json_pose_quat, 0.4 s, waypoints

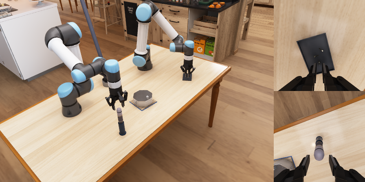R 534 -332 238, 0 0 -100, -34 -94 0, 50. L 498 488 42, 3 -6 -100, 97 26 1, 14. Camera 1403 -985 1093, -59 56 -58, 72 69 -8
{"right": {"position": [0.534, -0.332, 0.238], "rotation": [0.001, 0.985, -0.174, 0.001], "gripper": 0.050}, "left": {"position": [0.498, 0.488, 0.042], "rotation": [0.028, 0.608, 0.793, -0.014], "gripper": 0.014}}

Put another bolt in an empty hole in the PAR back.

{"right": {"position": [0.534, -0.333, 0.238]}, "left": {"position": [0.496, 0.497, 0.059], "rotation": [0.212, 0.585, 0.768, -0.154]}}
